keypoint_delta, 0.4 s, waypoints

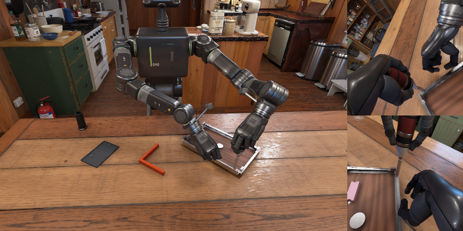R 174 599 624, 39 91 17, 41 0 -91, 4, tips 17 33 106, 18 61 108, 7 43 74, -10 40 66, -22 39 60. L 248 504 567, -3 100 2, 75 1 66, 28, tips 15 -25 124, 24 -67 125, 7 -69 126, -10 -43 56, -22 -42 51. Base. Camera 658, 0 54 84, 100 0 0

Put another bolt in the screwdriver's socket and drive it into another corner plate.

R500500500502501496499501504t500500500i500500500m500500500r500500499l500499500 L515501515475502475498497495t499470489i497516495m500514495r500500500l500500500 B500500500
